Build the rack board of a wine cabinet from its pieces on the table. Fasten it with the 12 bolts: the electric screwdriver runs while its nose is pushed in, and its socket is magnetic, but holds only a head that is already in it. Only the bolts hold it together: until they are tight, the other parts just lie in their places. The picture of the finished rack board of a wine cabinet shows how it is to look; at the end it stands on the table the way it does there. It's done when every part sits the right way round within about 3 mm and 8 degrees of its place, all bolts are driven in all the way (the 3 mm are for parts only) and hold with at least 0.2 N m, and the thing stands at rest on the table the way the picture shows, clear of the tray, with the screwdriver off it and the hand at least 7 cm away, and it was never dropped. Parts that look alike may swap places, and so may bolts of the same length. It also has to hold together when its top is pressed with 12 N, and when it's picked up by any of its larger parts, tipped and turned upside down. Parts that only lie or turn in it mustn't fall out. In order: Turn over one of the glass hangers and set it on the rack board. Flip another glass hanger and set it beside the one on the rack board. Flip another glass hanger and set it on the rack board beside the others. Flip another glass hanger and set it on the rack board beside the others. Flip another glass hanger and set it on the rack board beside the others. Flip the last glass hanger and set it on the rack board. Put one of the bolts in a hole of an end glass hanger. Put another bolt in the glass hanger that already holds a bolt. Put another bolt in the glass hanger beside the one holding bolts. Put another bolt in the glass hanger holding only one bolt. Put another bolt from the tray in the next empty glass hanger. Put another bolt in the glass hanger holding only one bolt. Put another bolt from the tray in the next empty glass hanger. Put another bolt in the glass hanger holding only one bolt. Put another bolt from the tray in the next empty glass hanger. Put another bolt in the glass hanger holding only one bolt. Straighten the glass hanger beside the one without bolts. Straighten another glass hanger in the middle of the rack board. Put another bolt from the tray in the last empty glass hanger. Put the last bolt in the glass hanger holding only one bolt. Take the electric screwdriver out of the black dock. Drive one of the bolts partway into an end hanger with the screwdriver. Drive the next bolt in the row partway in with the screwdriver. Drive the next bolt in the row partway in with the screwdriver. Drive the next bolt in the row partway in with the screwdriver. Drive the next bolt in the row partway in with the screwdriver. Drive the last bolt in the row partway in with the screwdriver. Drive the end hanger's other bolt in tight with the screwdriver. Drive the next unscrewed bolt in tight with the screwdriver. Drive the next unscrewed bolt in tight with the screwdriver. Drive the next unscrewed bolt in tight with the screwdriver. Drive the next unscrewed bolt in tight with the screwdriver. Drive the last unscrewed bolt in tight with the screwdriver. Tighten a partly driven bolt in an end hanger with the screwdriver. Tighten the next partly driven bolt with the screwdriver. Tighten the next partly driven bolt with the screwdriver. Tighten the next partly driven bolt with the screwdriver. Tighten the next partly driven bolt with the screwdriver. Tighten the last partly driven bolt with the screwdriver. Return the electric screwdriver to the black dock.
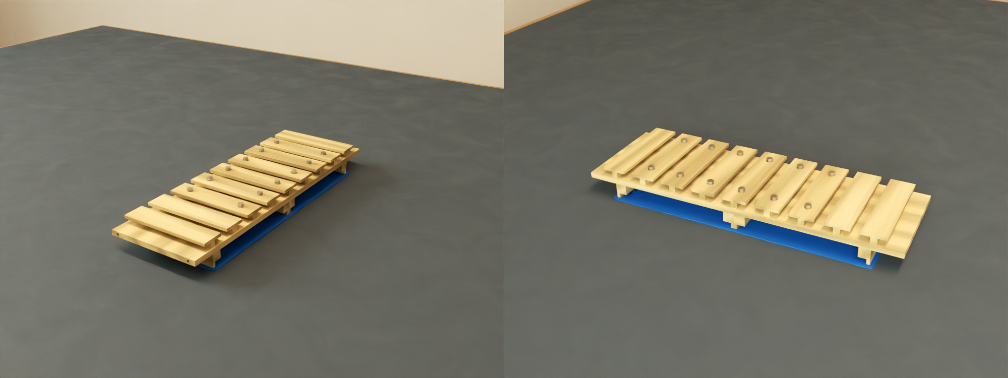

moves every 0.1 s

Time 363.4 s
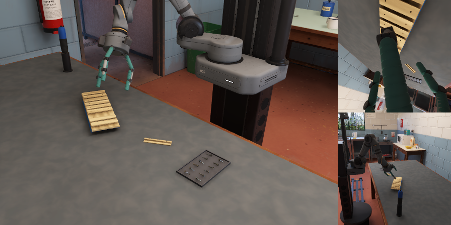C529 R443623526486576437516565574120e485517575

B500505500
B499515500
B499528500
B499540500
B498550500
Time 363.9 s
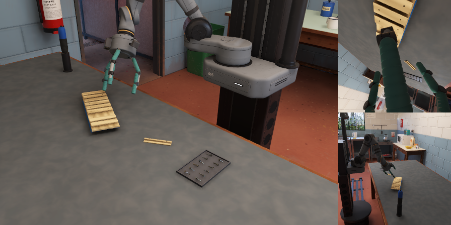C529 R452624517486576437516565574120e492517567

B498557500
B498562500
B497565500
R500500500 B497564499
B498562499
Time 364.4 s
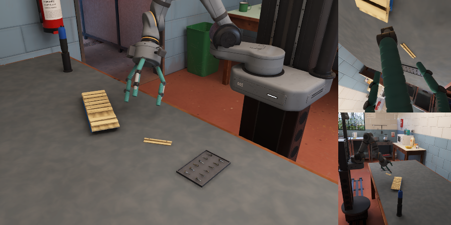C529 R477623493486576437516565574120e516517544

B499556500
B498549500
B498539500
B499528500
B500515500
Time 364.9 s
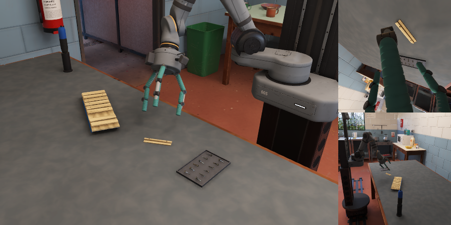C529 R492623477486576437516565575120e533517527

hold
hold
hold
hold
hold
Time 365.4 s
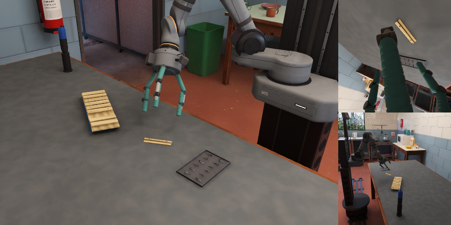C529 R492623478486576437516565574120e534517526

hold
hold
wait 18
R500503500498500500500
R499506499495500501500
R499511499490500502500
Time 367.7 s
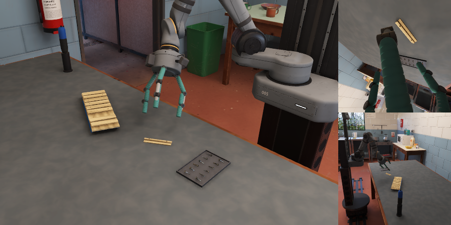C529 R492625477485574434516567572120e532519527

R498515498486500503500
R497519498483500504500
R497521498482500504500
R497522499483500504500
R498520498486500503500
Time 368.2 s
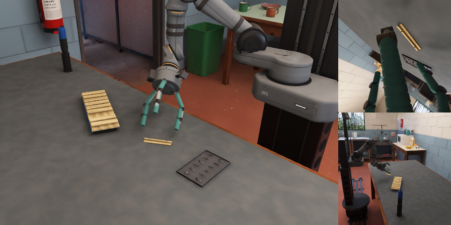C529 R490635476482551416511586550120e513539538

R499517497491501502500
R500513497495501501500
R501508498
R501504499
R500502499500500500500
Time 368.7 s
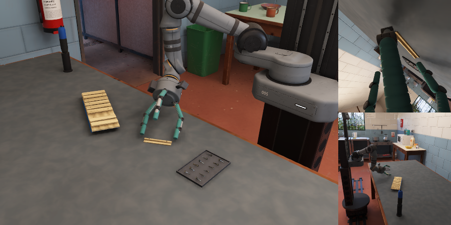C529 R490641475480542411509591541120e508551540

hold
R500500500
hold
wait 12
R500501499
R499503497
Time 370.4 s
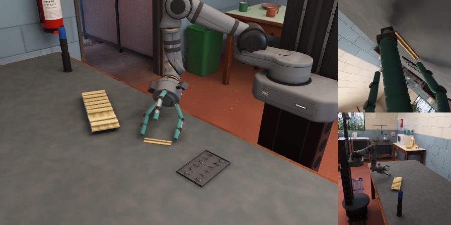C529 R490641475480542411509591541120e507551540

R499504496
R499504496
R500503496
R500502497
hold
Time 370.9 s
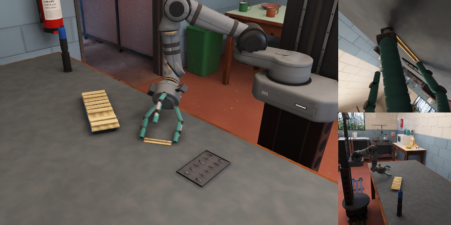C529 R490643473480542411509591541120e506553538

R499501499500500500488
hold
hold
R500500499
hold
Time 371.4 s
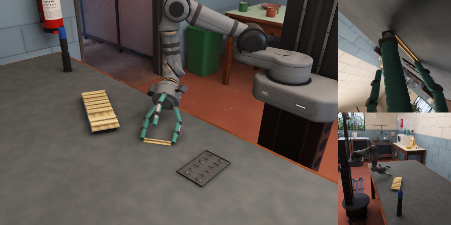C529 R490643472481542411509591541110e506553538

hold
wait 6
R500498500501500500500
R500496500503500500500
R500495498507500499500
R500496496510500498500
